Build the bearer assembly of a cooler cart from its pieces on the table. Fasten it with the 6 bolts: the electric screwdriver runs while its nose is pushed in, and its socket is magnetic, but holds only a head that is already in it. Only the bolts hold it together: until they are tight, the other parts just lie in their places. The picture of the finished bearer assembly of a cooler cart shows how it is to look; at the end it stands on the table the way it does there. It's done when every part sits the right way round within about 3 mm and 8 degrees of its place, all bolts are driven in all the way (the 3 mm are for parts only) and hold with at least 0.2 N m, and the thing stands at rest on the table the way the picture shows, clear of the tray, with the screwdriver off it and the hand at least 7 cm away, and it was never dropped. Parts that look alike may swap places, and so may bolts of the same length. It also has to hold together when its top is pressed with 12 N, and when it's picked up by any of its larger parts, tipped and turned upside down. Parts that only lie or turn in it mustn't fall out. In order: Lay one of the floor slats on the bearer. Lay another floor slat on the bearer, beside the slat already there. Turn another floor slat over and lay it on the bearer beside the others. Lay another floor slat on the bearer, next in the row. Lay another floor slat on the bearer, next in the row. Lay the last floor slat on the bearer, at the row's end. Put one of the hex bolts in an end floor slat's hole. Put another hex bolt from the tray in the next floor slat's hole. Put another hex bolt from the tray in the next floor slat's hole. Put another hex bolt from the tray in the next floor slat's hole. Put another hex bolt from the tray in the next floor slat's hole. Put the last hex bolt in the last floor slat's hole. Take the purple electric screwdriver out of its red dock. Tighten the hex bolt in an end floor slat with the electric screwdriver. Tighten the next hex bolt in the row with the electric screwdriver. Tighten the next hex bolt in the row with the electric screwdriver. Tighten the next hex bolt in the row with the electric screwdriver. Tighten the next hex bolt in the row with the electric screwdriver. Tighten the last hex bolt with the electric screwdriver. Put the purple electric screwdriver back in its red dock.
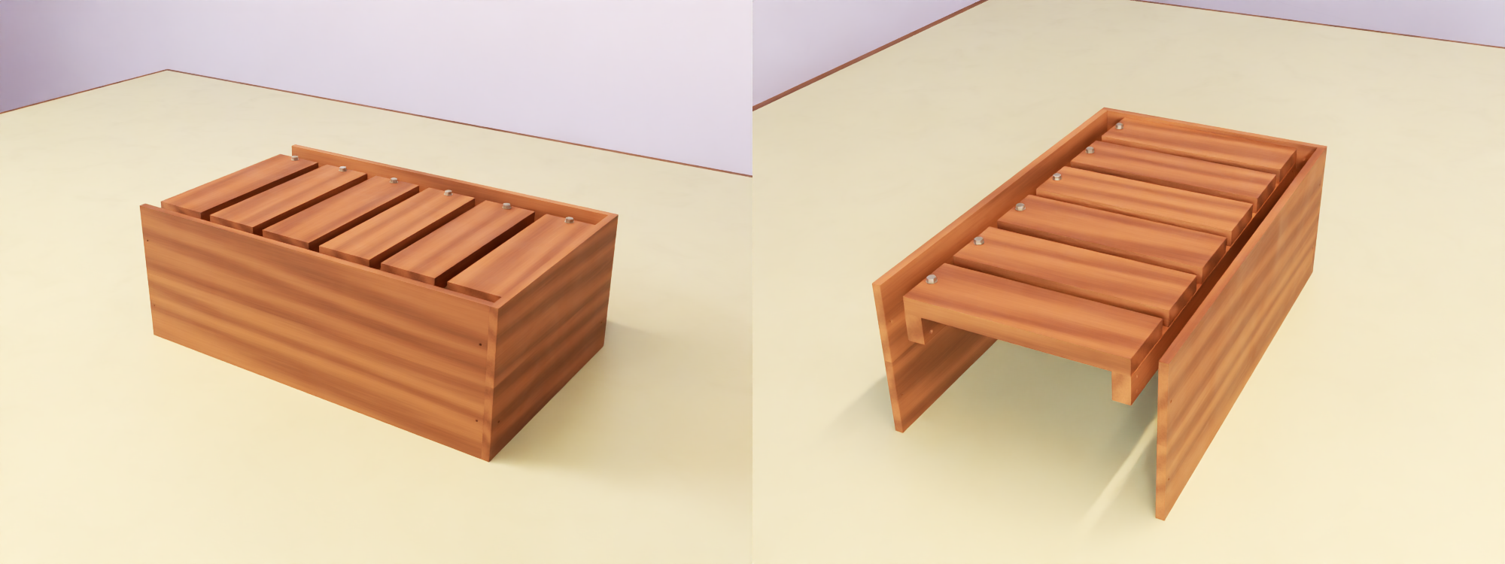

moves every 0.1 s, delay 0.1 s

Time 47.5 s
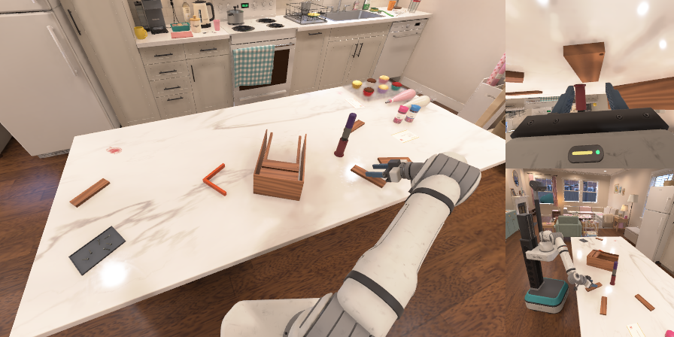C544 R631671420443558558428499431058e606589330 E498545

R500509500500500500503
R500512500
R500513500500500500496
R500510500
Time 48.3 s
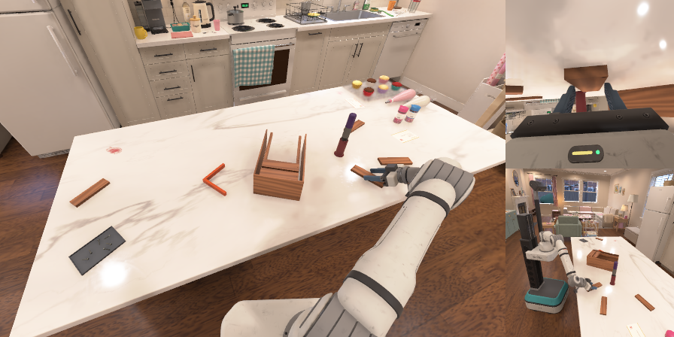C544 R631677420443558558428499431054e607593330 E498545

R500500500500500500460
R500499500500500500460
R500500500500500500490
R500500500500500500490
R500500500500500500490
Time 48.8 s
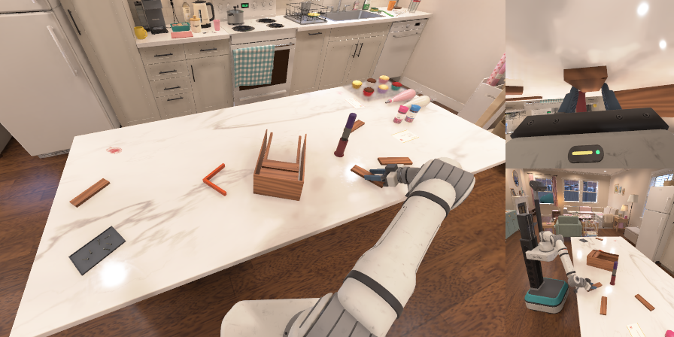C544 R631678420443558558428499431042e607593330 E498545

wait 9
R500498500
R500496500
R499493500498500498500
R498489500495499495500
R496485501491499491500
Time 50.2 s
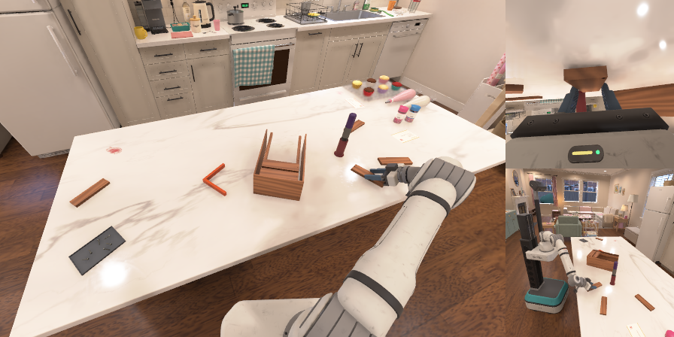C544 R630676420444560557428499431042e606590330 E498545

R493482501487499487500
R489481501484498484500
R486481501481497481500
R485483502480497480500
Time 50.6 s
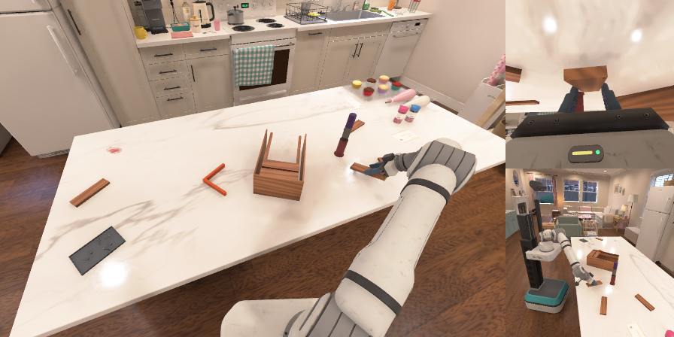C544 R627668420457580542429499429042e596576333 E498545

R483484502480497479500
R481486501480497479500
R480487501480498478500
R479488502480498478500
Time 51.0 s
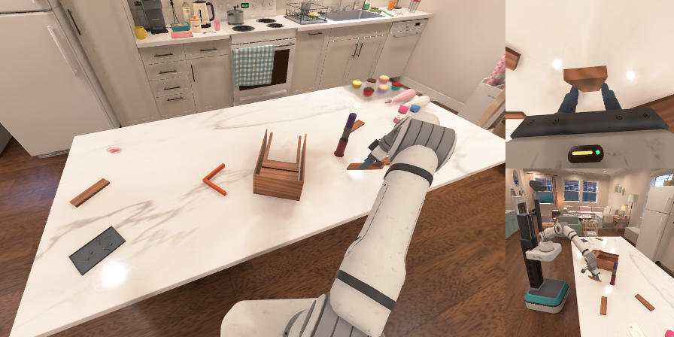C544 R619662421483598514432499427042e582569339 E498545

R478490502480497478500
R478493501480497478500
R478495501481498479500
R480498501483498480500
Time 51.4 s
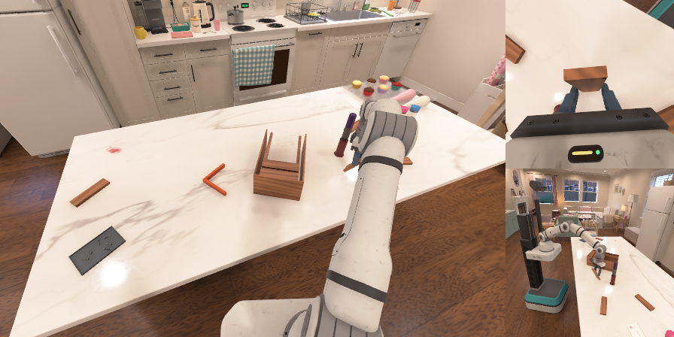C544 R612658421511599489434499425042e571570345 E498545

R483502501484498481500
R487506501487498484500
R491509501490498488500
R494509500493499492500
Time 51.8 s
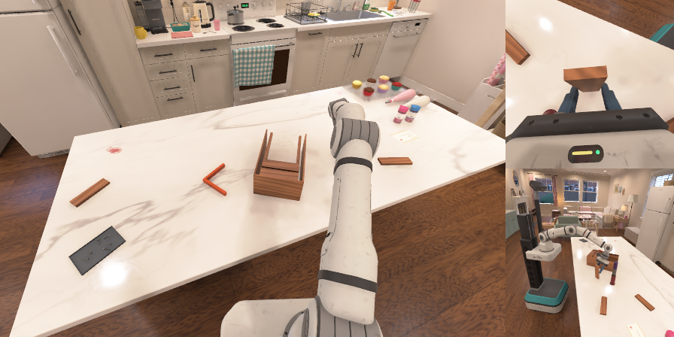C544 R604659422537587469436500423042e560580353 E498545

R497508500496500495500
R499506500
R500505499
hold
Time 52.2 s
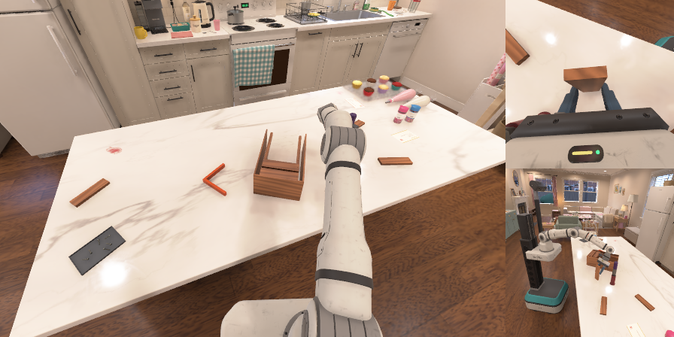C544 R603662422545582463437500423042e557586356 E498545

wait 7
R500500500500500500515
hold
hold
hold
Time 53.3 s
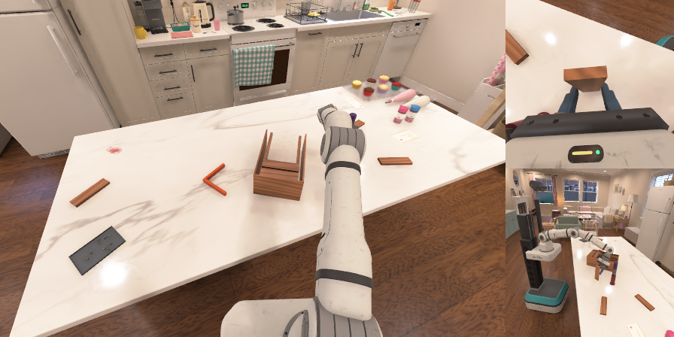C544 R603663422545582463437500423049e557587356 E498545

hold
hold
R500500499501500501500
R501499499502500502500
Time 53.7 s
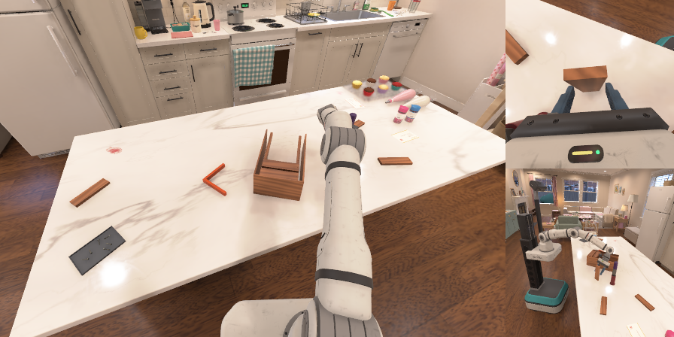C544 R603663422545582463437500422057e557587356 E498545

R501498499504500505500
R501498500508500510500
R501498499511500514500
R502497498513500516500
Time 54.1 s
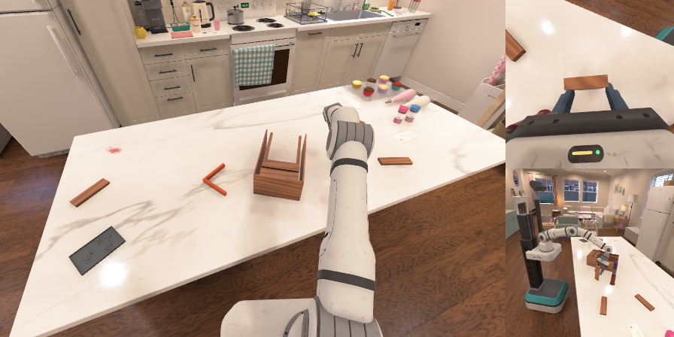C544 R603662422533590473437500422057e561578352 E498545

R501497498514500518500
R501497499515500519500
R502497499515500519500
R502498499515500519500
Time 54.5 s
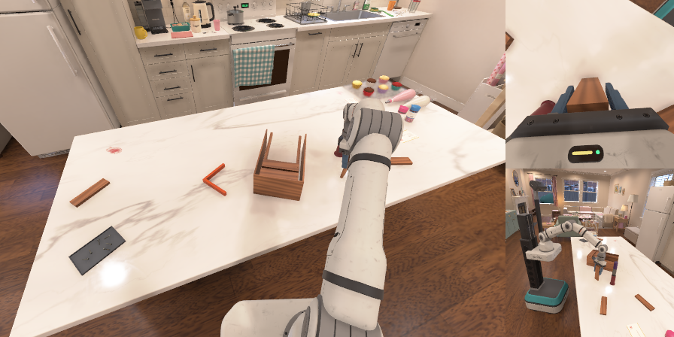C544 R603662422511599490437499422057e566569347 E498545

R502499498514500519500
R502500498514500519500
R501501498515500519500
R501502498515500519500
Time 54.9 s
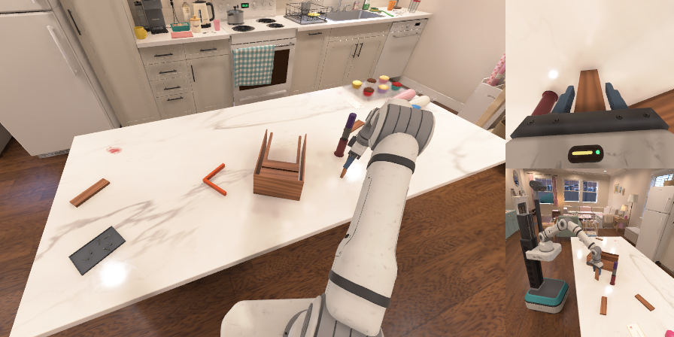C544 R604662421484598511437498422057e574563340 E498545

R501502498515500519500
R502503499515500519500
R502503499514500518500
R501503498512500516500
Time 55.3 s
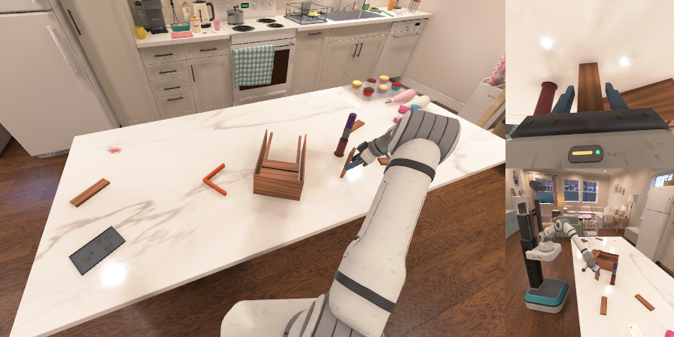C544 R605663420456583534438499422057e586565334 E498545

R500502499510500513500
R501501500508500509500
R501500500505500506500
R500500500
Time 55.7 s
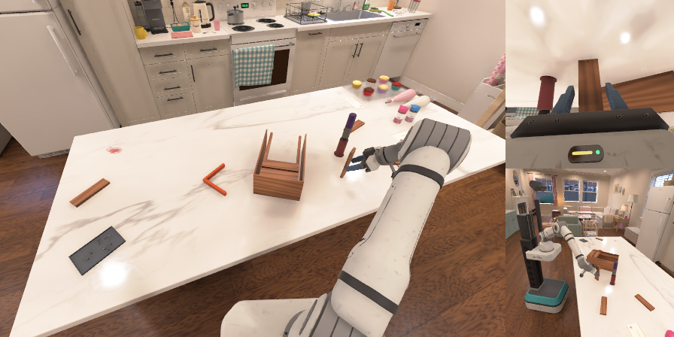C544 R605663420445571543438499422057e591569333 E498545

hold
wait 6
R500500499500500500460
R500500499500500500460
R500500500500500500460
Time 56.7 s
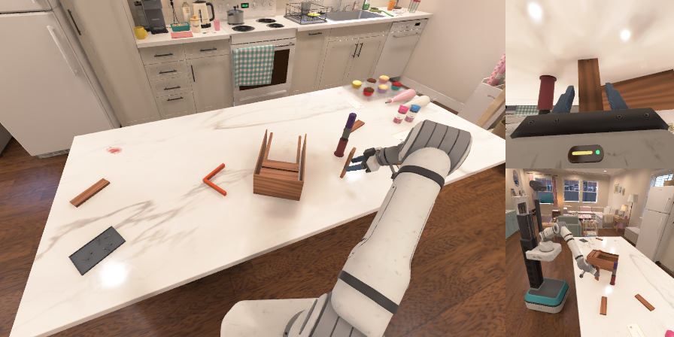C544 R605663420444571543438499422057e591569333 E498545

R500499500500500500460
R500500500500500500490
R500500500500500500490
R500498500500500500490
R500496500500500499500
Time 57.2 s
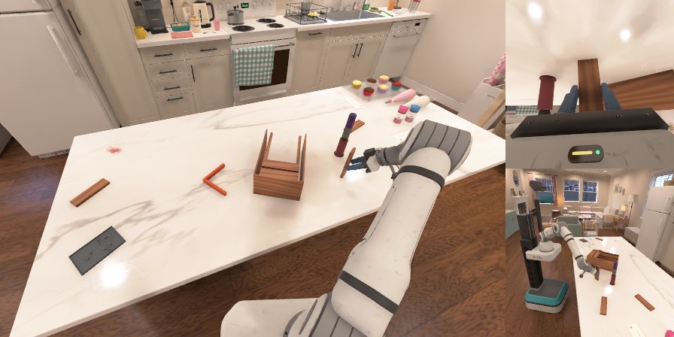C544 R605663420444571543438498422042e591569333 E498545

R497492500498499498500
R493486500495498495500
R487480501492497492500
R478475501489495488500
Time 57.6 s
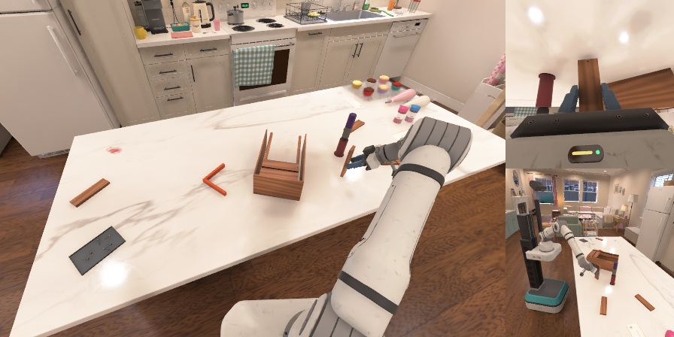C544 R603659420447576538439498421042e586564333 E498545

R470475502486493484500
R462477502484491480500
R456479502483490479500
R453481502483490478500
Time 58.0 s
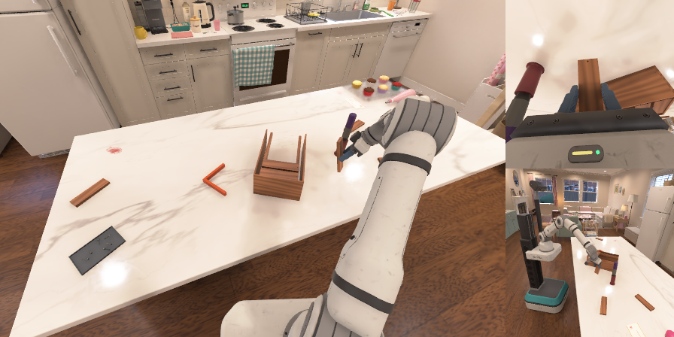C544 R592650421462590519446495416042e575556335 E498545

R453484502483490477500
R453487502484490477500
R453490503486489477500
R453491502487489477500
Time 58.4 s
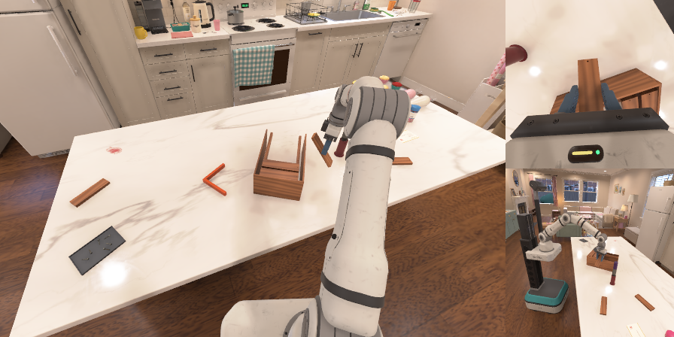C544 R570643422498599490458490410042e551554341 E498545

R454493502487489477500
R457494501488490478500
R460497501490490479500
R463499501492491481500
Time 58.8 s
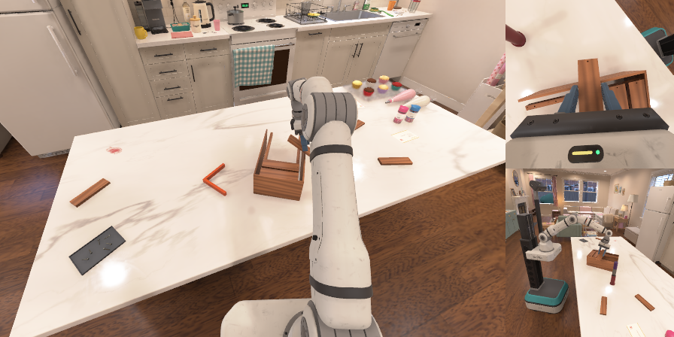C544 R553640423529593476467486407042e536560346 E498545

R467501500493492483500
R473505500494492485500
R479507500495493487500
R484510500496495489500
